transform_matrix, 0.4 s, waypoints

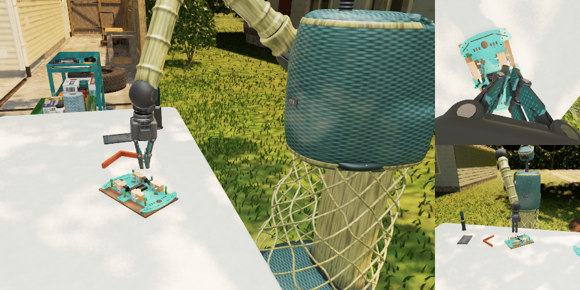R 693 -82 101, 5 -1 -100, -100 1 -5, 6. Base. Camera 777 937 599, -29 -87 -40, -95 31 3
matrix: -0.007 -0.999 0.053 0.693 -1.000 0.007 -0.011 -0.082 0.011 -0.053 -0.999 0.101; gripper: 0.006
base: 0.000 0.000 0.000

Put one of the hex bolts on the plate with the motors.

matrix: 0.462 -0.887 0.004 0.668 -0.887 -0.462 -0.001 0.045 0.002 -0.003 -1.000 0.080; gripper: 0.000
